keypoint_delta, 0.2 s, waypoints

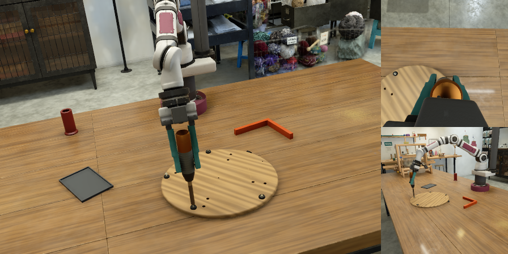R -57 494 800, 9 91 -39, -98 2 -18, 33. Camera 634, -5 45 89, 99 10 0

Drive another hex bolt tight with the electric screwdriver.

R500499500468501495532500506
